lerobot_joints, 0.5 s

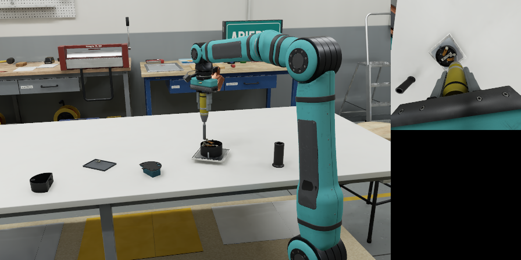R joints -23 2 95 0 82 73, 635 243 219, 0 0 -100, 77 64 0, 36. Camera -814 509 607, 94 -15 -32, -16 -99 -2
{"j1.pos": -22.9, "j2.pos": 2.4, "j3.pos": 95.1, "j4.pos": 0.0, "j5.pos": 82.1, "j6.pos": 73.0, "grip.pos": 33}

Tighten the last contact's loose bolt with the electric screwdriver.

{"j1.pos": -22.4, "j2.pos": 3.4, "j3.pos": 92.7, "j4.pos": 0.0, "j5.pos": 83.5, "j6.pos": 72.4, "grip.pos": 24}
